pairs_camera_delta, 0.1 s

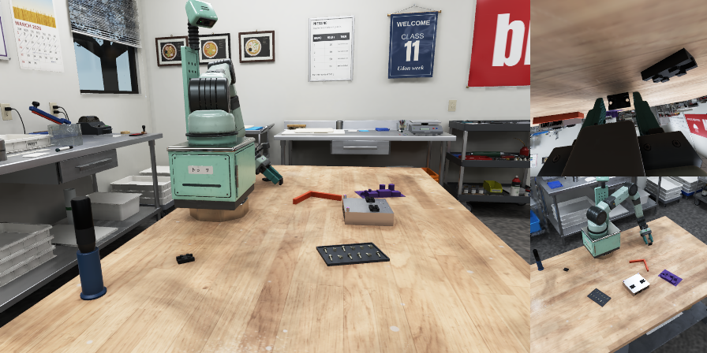R 53 11 1547, 74 67 -5, 27 -23 94, 48. Camera 372, -2 -98 -22

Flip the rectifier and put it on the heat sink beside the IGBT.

position x=+1 y=+2 z=+0 rotation rx=-0.8 ry=+0.3 rz=-0.8
